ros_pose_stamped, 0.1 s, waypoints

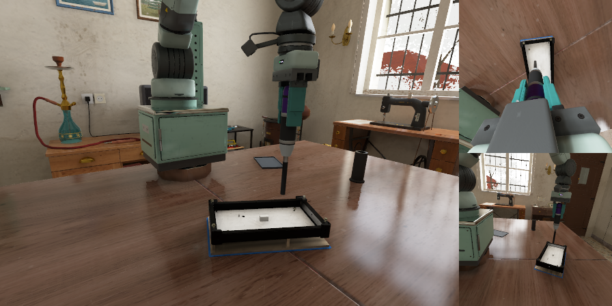R 451 45 248, 0 -1 -100, 93 -37 1, 32. Camera 793 -322 307, -81 53 -27, 54 84 2
pose: {position: {x: 0.4515, y: 0.0449, z: 0.2476}, orientation: {x: 0.829, y: 0.560, z: 0.000, w: 0.003}}
gripper: {position: 0.0323}

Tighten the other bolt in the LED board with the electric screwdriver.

pose: {position: {x: 0.4552, y: 0.0858, z: 0.2319}, orientation: {x: 0.829, y: 0.560, z: 0.001, w: 0.002}}
gripper: {position: 0.0222}
